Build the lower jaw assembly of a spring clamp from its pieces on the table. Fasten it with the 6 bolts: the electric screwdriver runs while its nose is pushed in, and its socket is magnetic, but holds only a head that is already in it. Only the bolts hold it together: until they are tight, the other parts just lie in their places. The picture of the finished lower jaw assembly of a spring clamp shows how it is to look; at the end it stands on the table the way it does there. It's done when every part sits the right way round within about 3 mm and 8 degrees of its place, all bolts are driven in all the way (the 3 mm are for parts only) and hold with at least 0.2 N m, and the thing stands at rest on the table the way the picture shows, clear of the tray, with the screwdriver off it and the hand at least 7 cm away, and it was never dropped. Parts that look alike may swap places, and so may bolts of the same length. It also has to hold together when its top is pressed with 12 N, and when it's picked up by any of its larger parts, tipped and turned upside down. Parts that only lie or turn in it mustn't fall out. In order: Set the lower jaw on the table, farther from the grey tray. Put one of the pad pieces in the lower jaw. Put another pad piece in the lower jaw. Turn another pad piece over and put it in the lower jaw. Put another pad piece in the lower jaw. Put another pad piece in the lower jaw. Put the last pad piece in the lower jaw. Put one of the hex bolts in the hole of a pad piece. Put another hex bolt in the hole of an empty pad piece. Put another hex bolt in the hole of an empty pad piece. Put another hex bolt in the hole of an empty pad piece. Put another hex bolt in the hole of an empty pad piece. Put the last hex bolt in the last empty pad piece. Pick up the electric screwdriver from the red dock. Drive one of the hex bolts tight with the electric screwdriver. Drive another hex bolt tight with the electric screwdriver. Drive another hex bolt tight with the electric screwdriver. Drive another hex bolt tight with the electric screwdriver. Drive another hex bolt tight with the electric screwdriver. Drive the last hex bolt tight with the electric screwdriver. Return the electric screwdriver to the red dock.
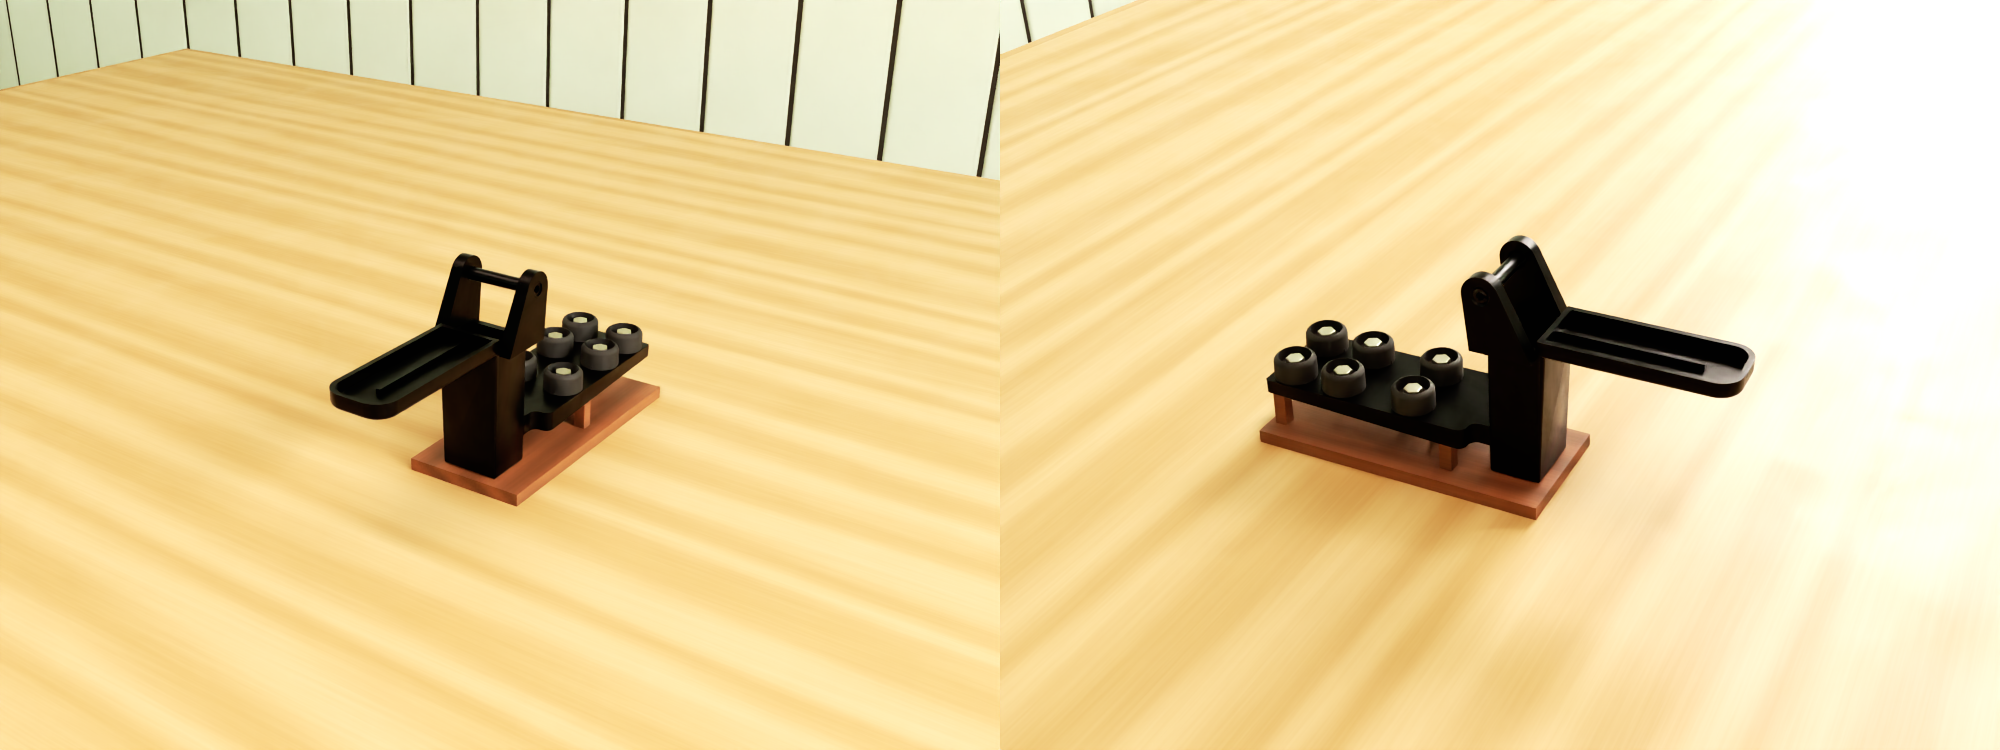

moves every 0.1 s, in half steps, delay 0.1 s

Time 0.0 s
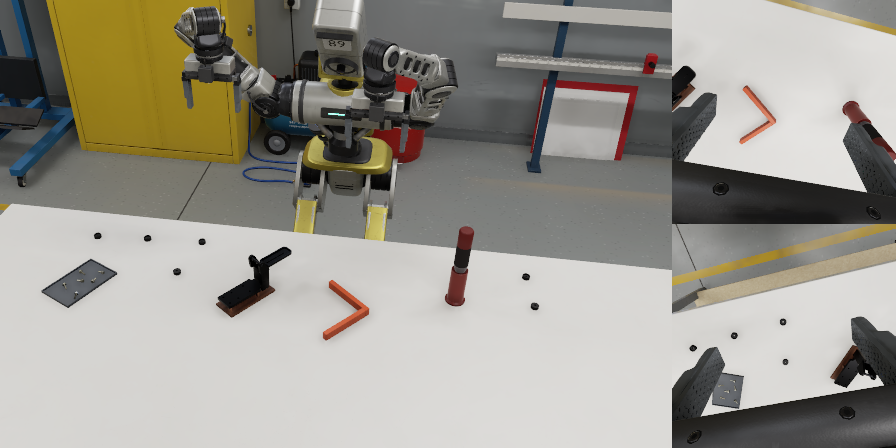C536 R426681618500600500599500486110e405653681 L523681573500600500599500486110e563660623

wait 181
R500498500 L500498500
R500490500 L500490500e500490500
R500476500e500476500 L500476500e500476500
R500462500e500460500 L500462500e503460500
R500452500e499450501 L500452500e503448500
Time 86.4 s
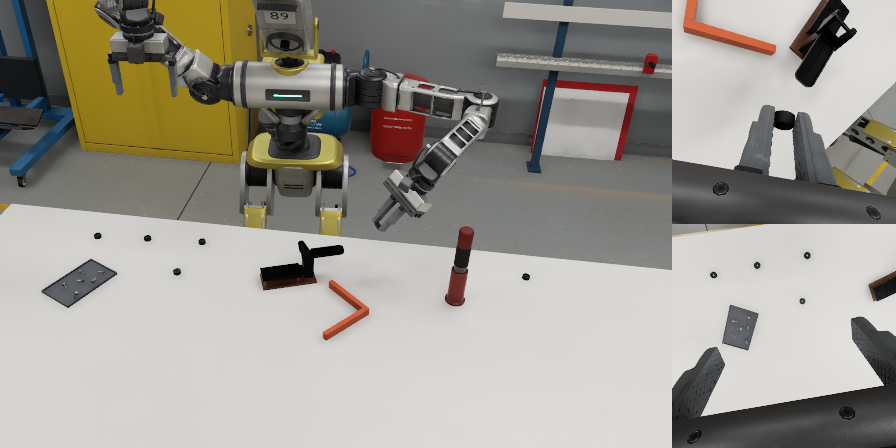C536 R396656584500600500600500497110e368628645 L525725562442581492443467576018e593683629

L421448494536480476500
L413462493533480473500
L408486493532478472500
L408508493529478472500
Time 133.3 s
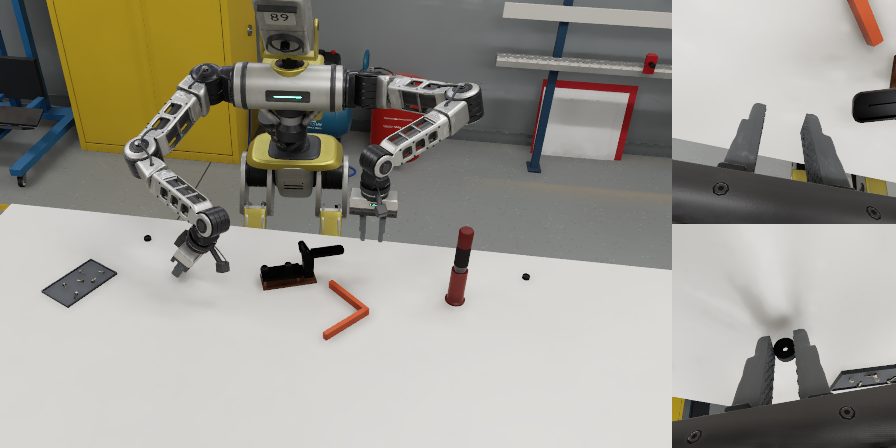C536 R405762558451584521461500408018e383705598 L524740565500600500401500511032e578670609

hold
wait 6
R500502500
R501504501e501490499
R501506501
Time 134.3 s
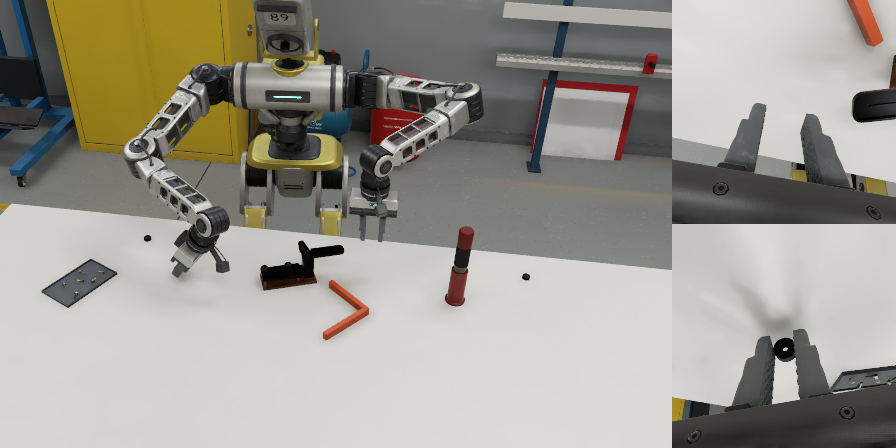C536 R405762558451585521461500408018e383705598 L524740565500600500401500511032e578670609

R501506499e500490497
hold
hold
R500500500
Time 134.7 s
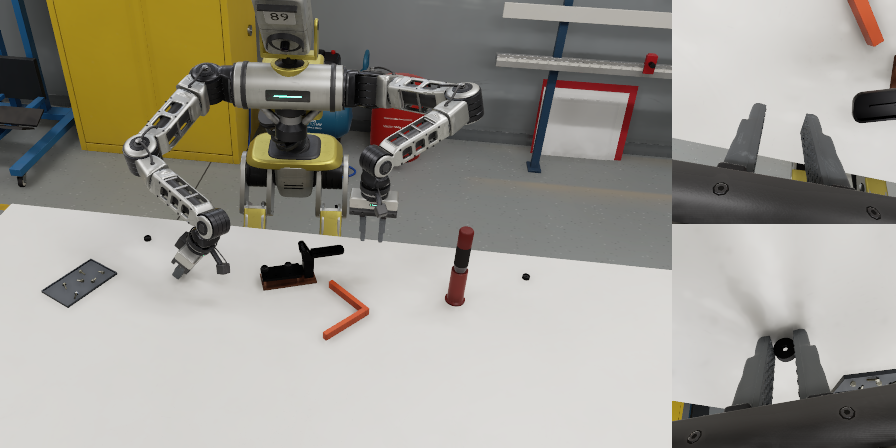C536 R406764558451585521461500408018e383703597 L524740565500600500401500511032e578670609

hold
hold
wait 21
R500500500500500500515
R500500500500500500510
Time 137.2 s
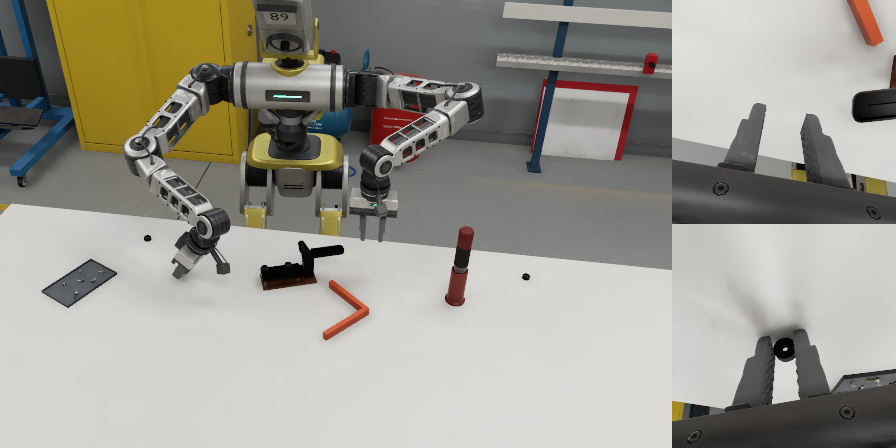C536 R406764558451585521461500408023e383703597 L524740565500600500401500511032e578670609

hold
hold
hold
R500500500499500499500
R499498501498500496500e490490502
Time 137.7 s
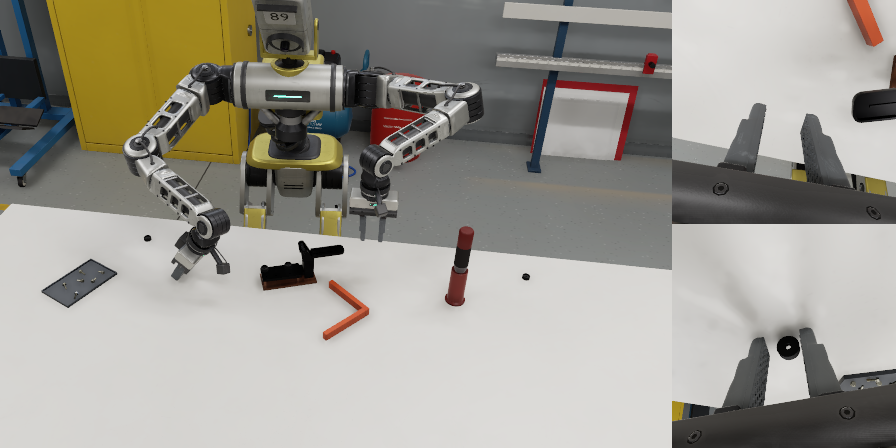C536 R406764558451585521461500408028e383703597 L524740565500600500401500511032e578670609

R497496500495500487500
R497496500492500479500e464482515
R500500500488500469500
R501500501485500461500
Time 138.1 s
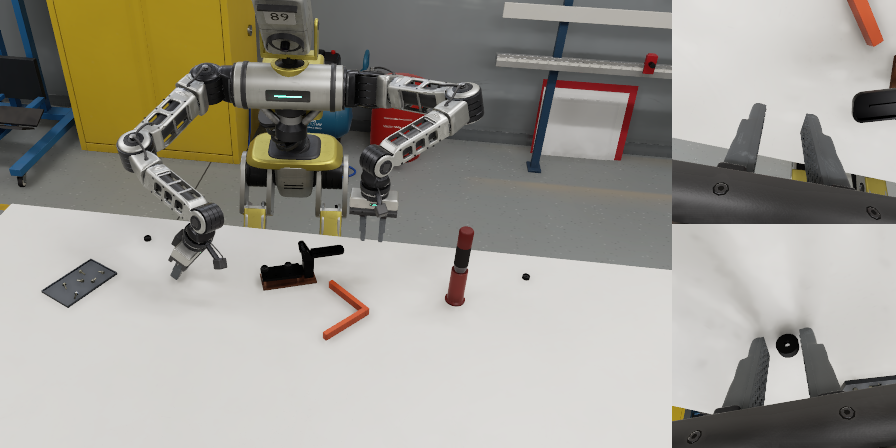C536 R405763558459590518461500408028e378701599 L524740565500600500401500511032e578669609

R501500501483500457500
R500500500482500455500
R500500500482500455500e438514560
R500498500482500455500
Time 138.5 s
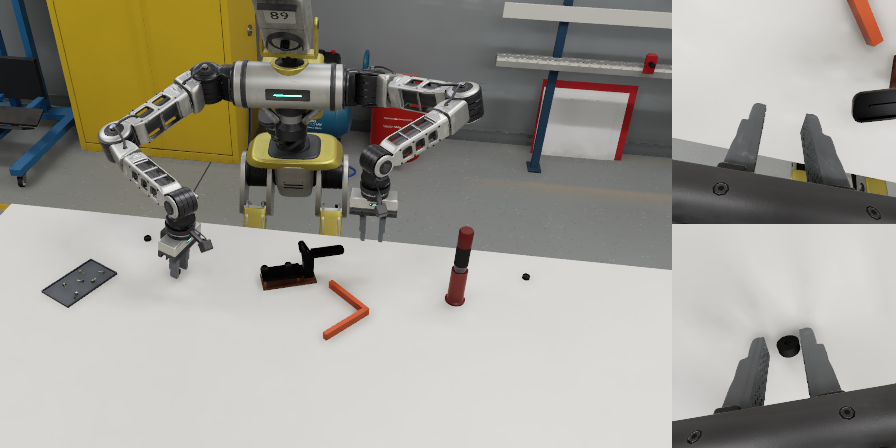C536 R405763558489599505461500408028e364700610 L524740565500600500401500511032e578669609

R499498501483500454500
R499498501481500453500
R500500500480500454500
R500498500482502455500
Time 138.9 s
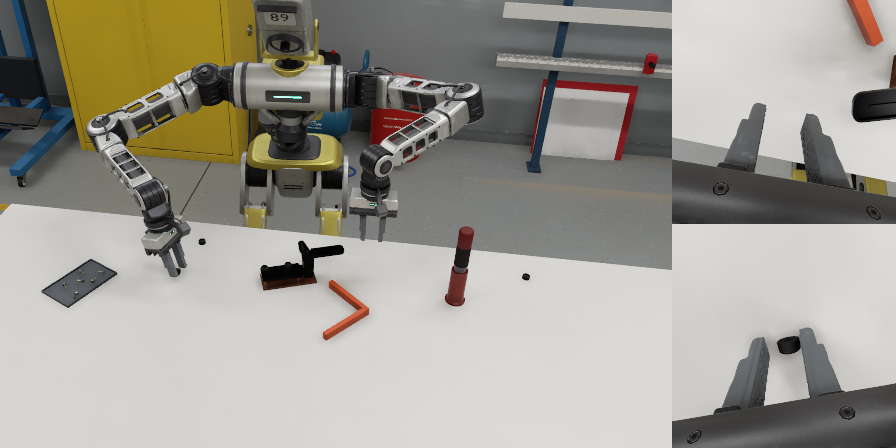C536 R405763559524597490461500408028e353703624 L524740565500600500401500511032e578670609

R500498500483500454500
R500500500483500454500
R500500500482500455500
R499500501480500457500
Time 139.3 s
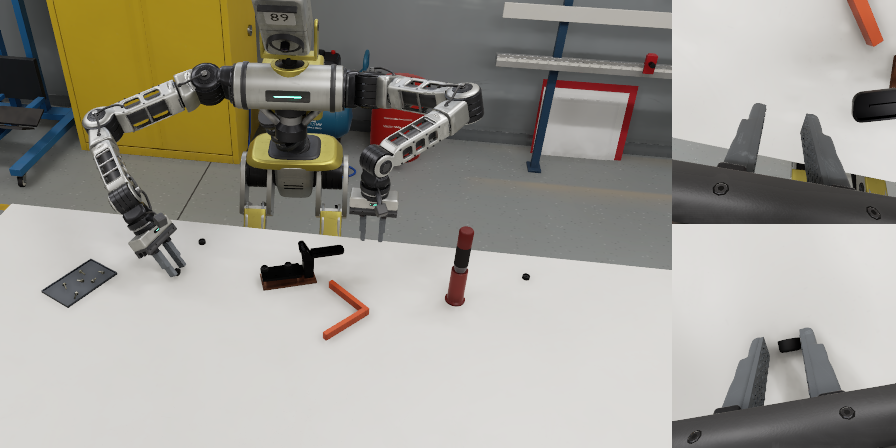C536 R406763559555580478461501408028e347704636 L524740565500600500401500511032e578670609

R497500500483500462500
R497500500488500469500
R500500500492500479500
R500502500497500489500
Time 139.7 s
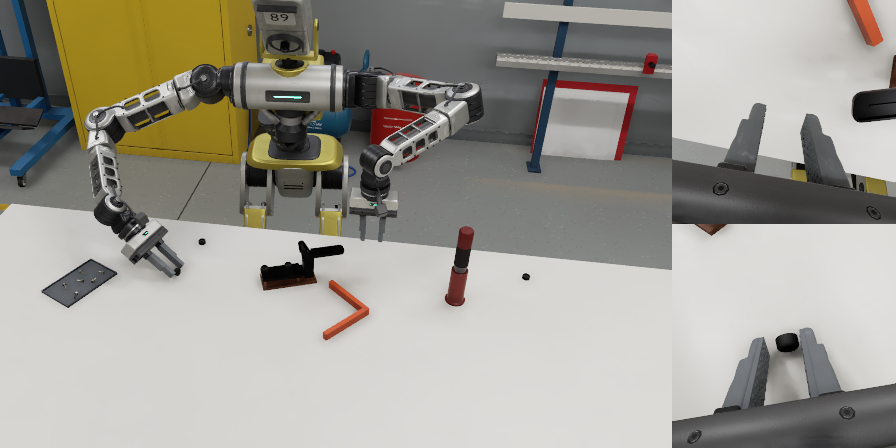C536 R405762559575558468461500408028e346708642 L524740565500600500401500511032e578670609

R501502501498500496500
R501500501499500499500
hold
hold
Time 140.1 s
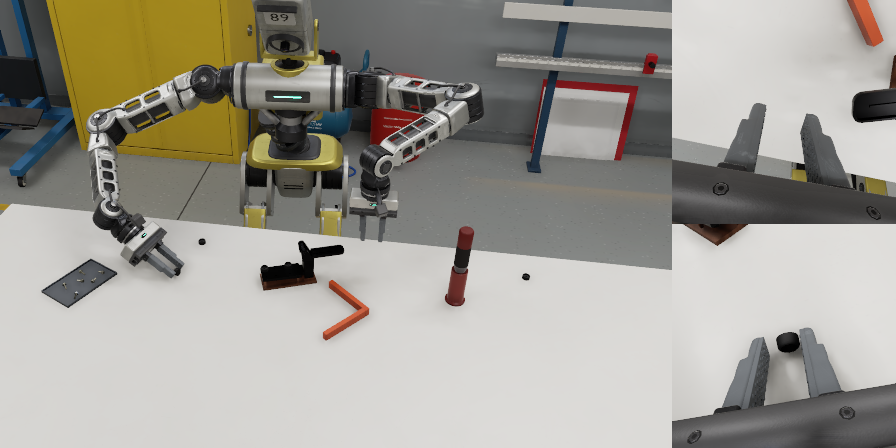C536 R405763559578553467461500408028e347709643 L524740565500600500401500511032e578670609

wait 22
R500500500500500500481
hold
hold
hold
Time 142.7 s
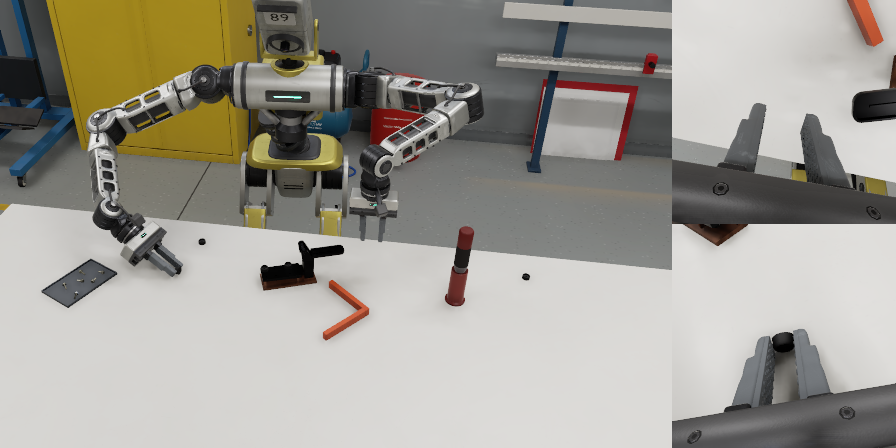C536 R405763559578553467461500408018e347709643 L524740565500600500401500511032e578670609

R500496500
R500490500
R506482500494496503500
R516476498489492509500
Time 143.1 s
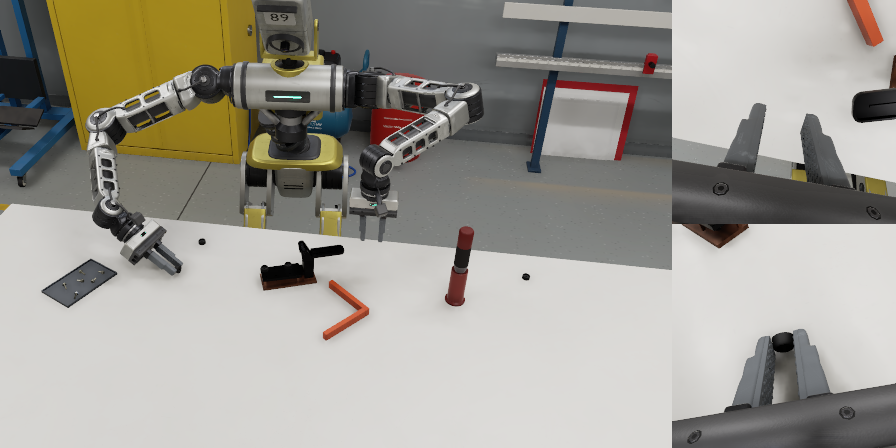C536 R405761559578553467461500408018e346709643 L524740565500600500401500511032e578670609

R530476498478484518500
R544478497467476527500
R556480495457468534500
R566484496450460541500
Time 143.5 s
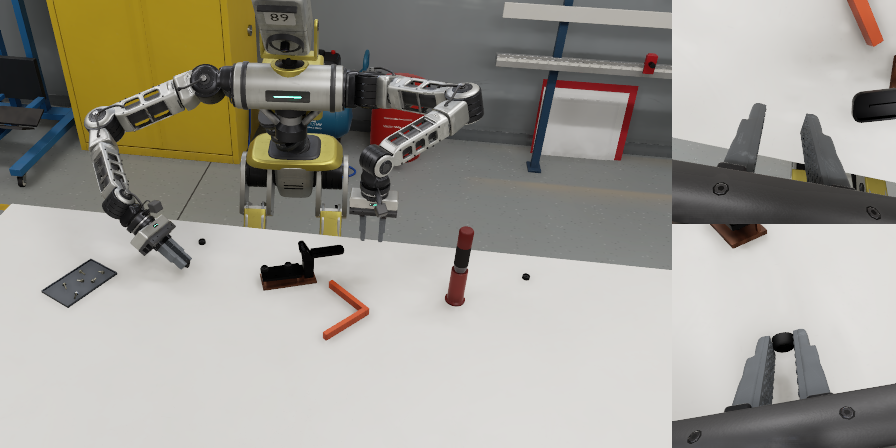C536 R413756558574559467477476406018e346707642 L524740565500600500401500511032e578670609

R571488495448454547500
R573490492448452547500
R573490492452450545500
R572488496455448548500e533500441
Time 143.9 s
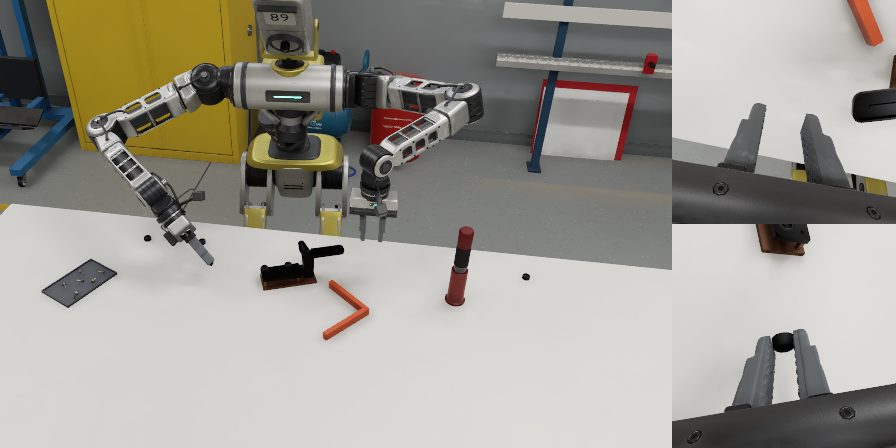C536 R429753557563570466525441423018e350708634 L524740565500600500401500511032e578670609

R572488496456448547500
R572490493459446547500
R572492493462442547500
R575486490463440548500
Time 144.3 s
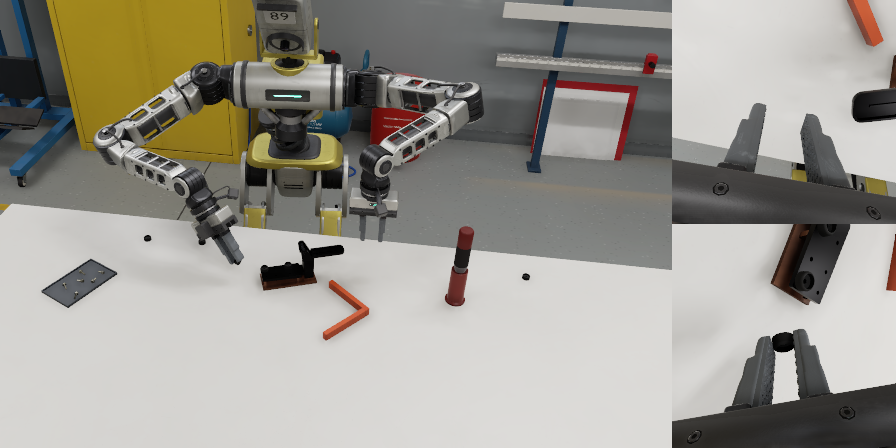C536 R445751555549580465572440464018e359709620 L524740565500600500401500511032e578670609

R575486490466440548500
R573486492472440548500
R569488496476440546500
R568492501477440545500
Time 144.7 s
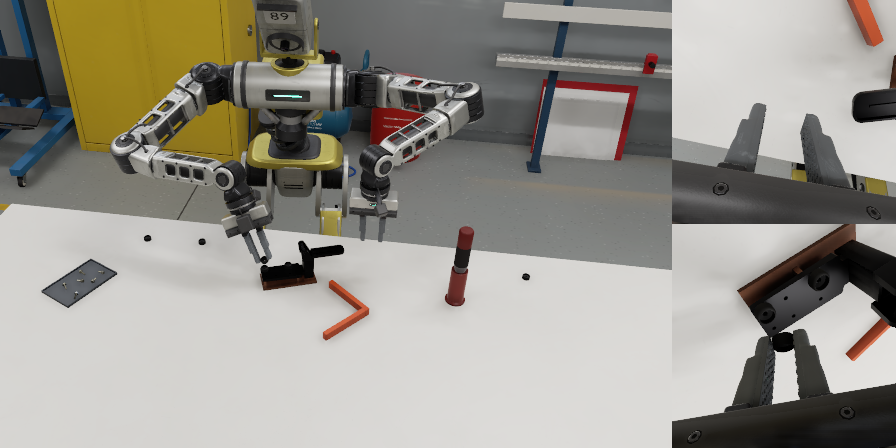C536 R462748553535587465594469516018e374705603 L524740565500600500401500511032e578670609

R559502501481448537500
R547512500487460529500
R530520498492474517500
R516524498496486507500
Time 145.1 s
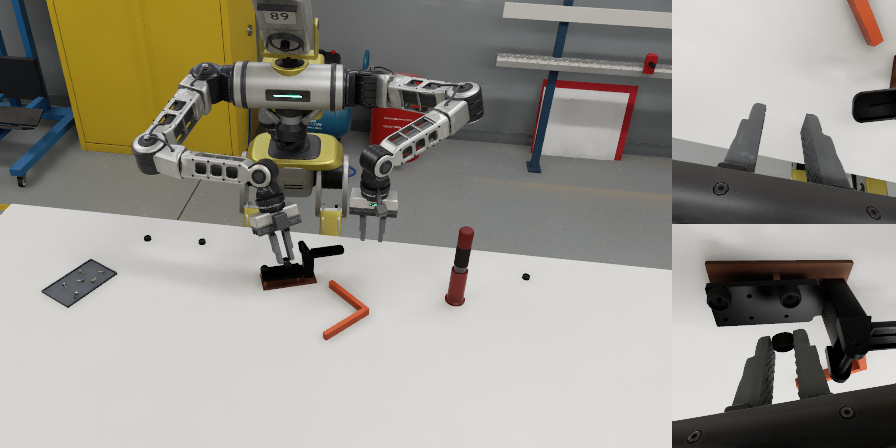C536 R474749553524591465586498551018e390699594 L524740565500600500401500511032e578670609

R506524500499494504500
R500518500
R500510500
hold
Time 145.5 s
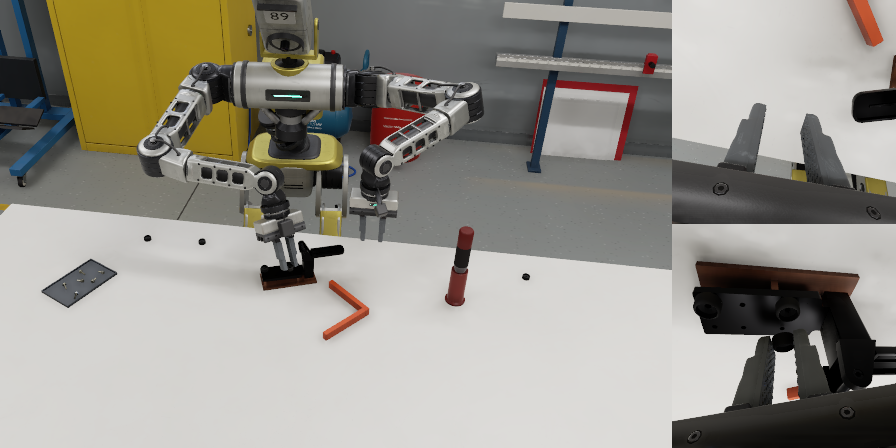C536 R475754553522591465583501555018e393701593 L524740565500600500401500511032e578670609

hold
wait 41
R500500500499500499500
R500502500497500497500
R499506499497500497500
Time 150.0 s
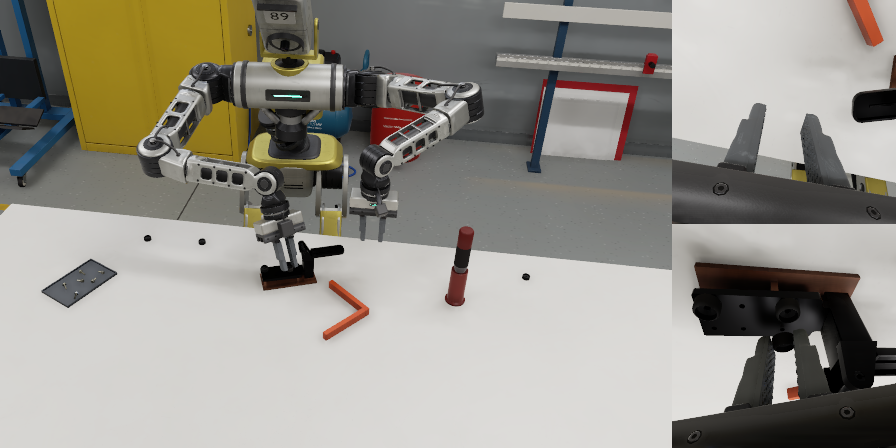C536 R475754553523590464584501555018e393701593 L524740565500600500401500511032e578670609

R500510497497500497500
R501512499497500497500
R503510500497500497500
hold
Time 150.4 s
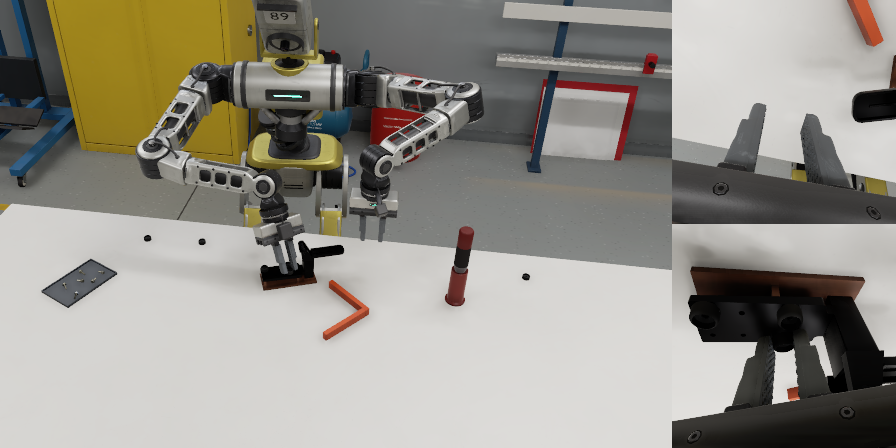C536 R475756552525589462584500555018e392702594 L524740565500600500401500511032e578670609

R501502499
hold
R500500500
hold
hold
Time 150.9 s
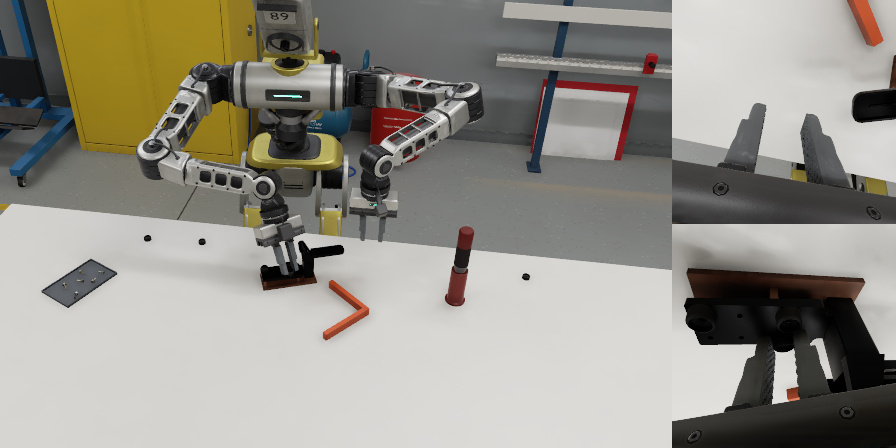C536 R475757552525589462584500555018e392703594 L524740565500600500401500511032e578670609

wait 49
R500500500500500500515
R500500500500500500505
hold
R500498500
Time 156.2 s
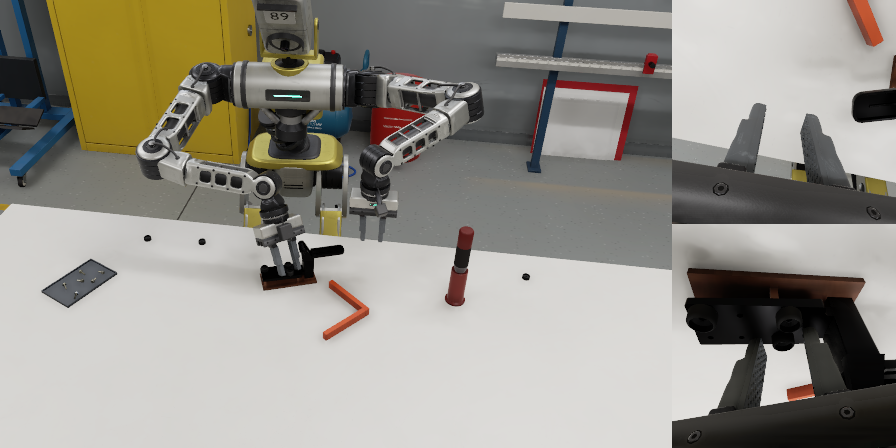C536 R475757552525589462584500555023e392703594 L524740565500600500401500511032e578670609

R500492500
R499484501
R497480500
R489478506503504500500
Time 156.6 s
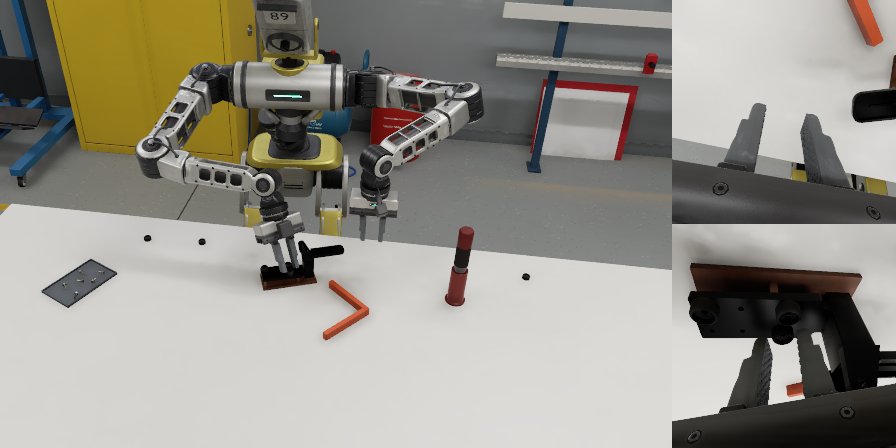C536 R475754552525589462584500555023e392702594 L524740565500600500401500511032e578670609

R478478515507508501500
R457484525511514502500
R438492537516518501509
R424502546518522501500
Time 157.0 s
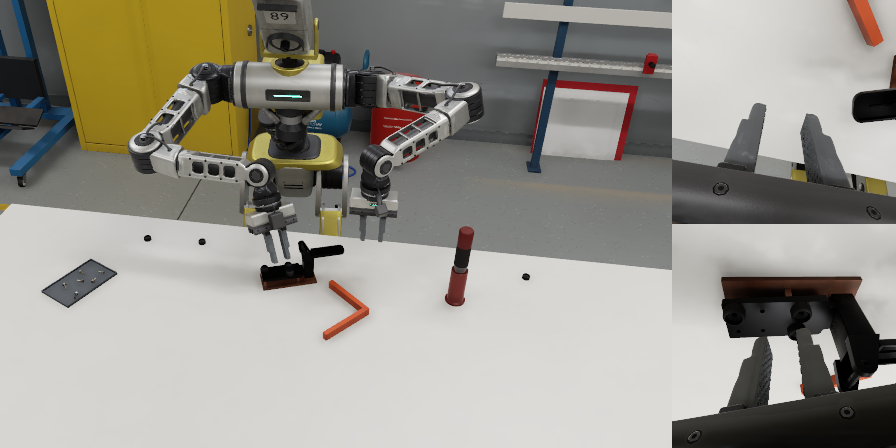C536 R468750557522591465588497548023e388699595 L524740565500600500401500511032e578670609

R415510552521526501500
R414512554521528504500
R415514552523528505500
R417512554523528505500
